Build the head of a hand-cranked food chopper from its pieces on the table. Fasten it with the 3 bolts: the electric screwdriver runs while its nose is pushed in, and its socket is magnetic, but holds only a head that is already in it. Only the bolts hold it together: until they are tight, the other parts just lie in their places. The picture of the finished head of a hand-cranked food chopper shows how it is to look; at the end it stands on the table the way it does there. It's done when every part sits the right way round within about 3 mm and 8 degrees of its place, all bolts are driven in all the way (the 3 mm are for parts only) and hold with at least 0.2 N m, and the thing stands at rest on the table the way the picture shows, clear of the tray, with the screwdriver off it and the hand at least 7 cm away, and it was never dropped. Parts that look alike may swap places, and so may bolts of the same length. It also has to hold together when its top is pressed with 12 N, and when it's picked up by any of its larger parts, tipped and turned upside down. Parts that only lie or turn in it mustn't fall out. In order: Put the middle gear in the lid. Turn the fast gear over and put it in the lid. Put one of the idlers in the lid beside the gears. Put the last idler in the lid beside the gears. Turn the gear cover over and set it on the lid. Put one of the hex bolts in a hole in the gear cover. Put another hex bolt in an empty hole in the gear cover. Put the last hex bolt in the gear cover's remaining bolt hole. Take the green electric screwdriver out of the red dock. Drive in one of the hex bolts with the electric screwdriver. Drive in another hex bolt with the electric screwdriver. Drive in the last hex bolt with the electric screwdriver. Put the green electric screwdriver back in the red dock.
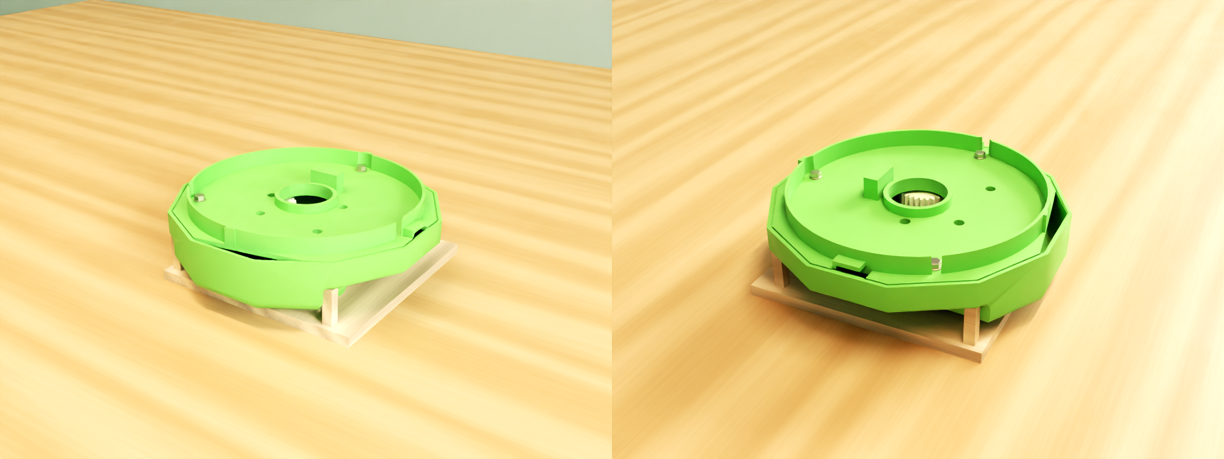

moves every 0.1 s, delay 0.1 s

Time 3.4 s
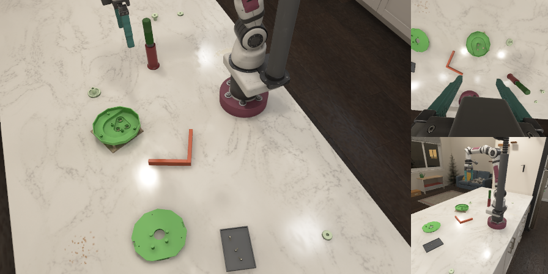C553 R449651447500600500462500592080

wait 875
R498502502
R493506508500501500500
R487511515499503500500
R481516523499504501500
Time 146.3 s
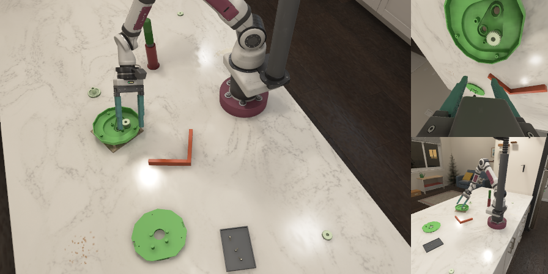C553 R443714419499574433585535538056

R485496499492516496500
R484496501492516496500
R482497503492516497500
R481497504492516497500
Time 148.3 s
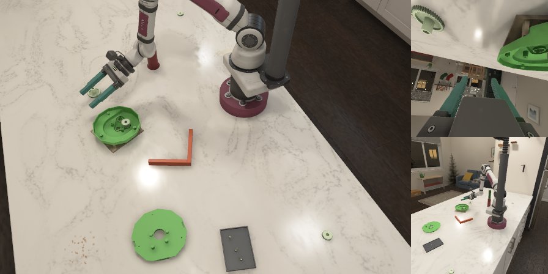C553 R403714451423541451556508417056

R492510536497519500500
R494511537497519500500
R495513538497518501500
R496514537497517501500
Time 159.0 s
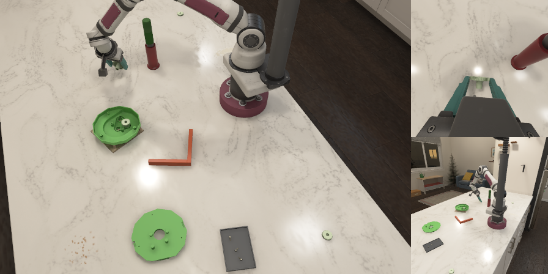C553 R420728506502586552598509482047

R504503504518498493500
R505503503518499493500
R505502501518499494500
R505501499518499495500
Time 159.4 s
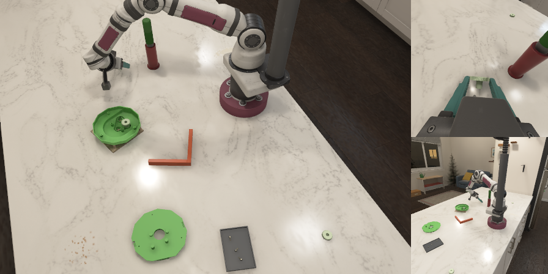C553 R422729508509569572599502486047

R504504498514500497500
R502510498509500499500
R501510499
R500506500
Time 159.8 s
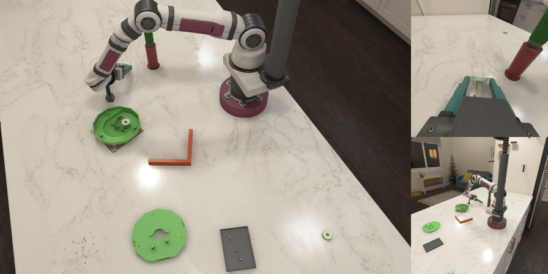C553 R423731508512552585599500487047

R500503500
R500502500500500500500
hold
R500501500500500500515
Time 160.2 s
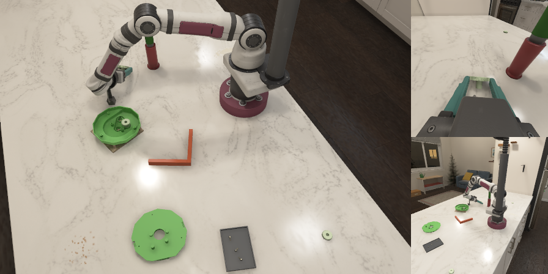C553 R423733508511551585599500487047

R500501500500500500509
hold
hold
hold
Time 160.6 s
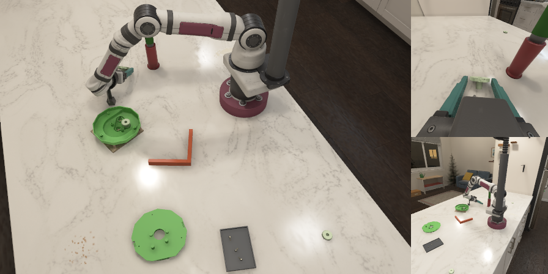C553 R423733507512551585599500487056

R500500500497500501500
R500500499493500501500
R500499499488500501500
R500499499484500502500
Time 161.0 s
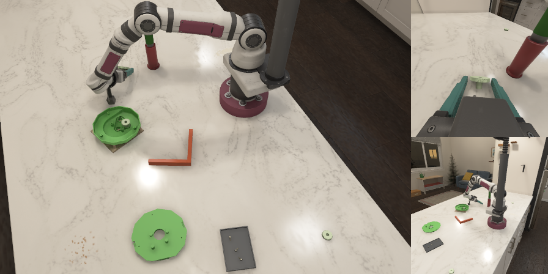C553 R423733507511555583599500487056

R500500499481500502500
R500500499480500502500
R500499499481500502500
R500499499481500502500
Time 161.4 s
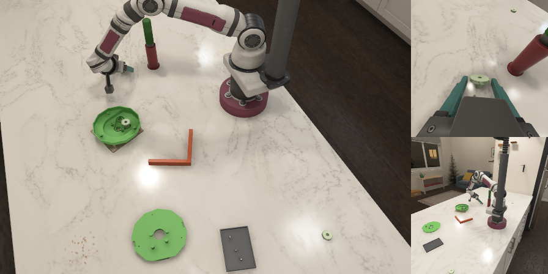C553 R423733507509575565599500487056

R500499499481500502500
R499499499481501502500
R500499500481501502500
R500499500481500503500
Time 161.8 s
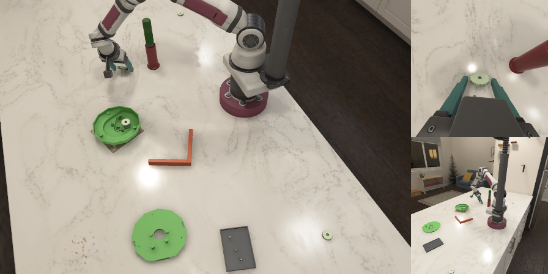C553 R423733506506591542599499487056

R500499500481500503500
R500499500481500502500
R500500499481500502500
R500500499481500502500
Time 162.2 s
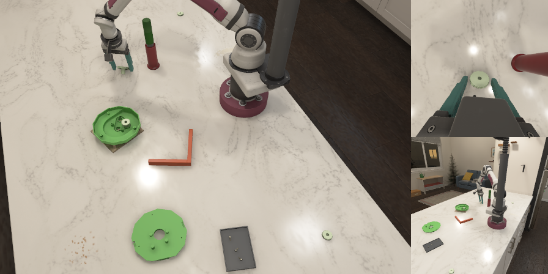C553 R423732506502599514599499487056

R500499500481500502500
R500499500480500503500
R500499500480500503500
R500499500481500502500
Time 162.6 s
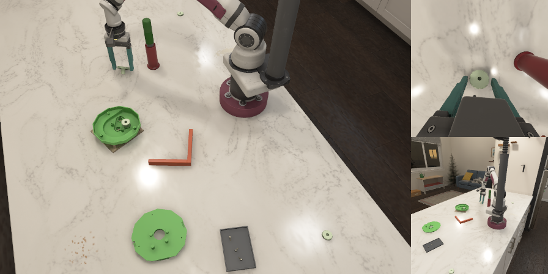C553 R423732506499599485599499487056

R500499500481500502500
R500500500481500503500
R500500500481500503500
R500500500481500502500
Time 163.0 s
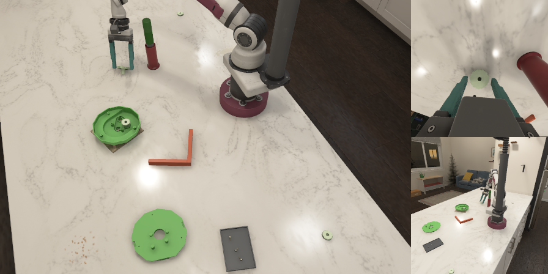C553 R423732506495590457599499487056

R500500501481500502500
R501500501482500503500
R501500500484500503500
R500500500488500502500
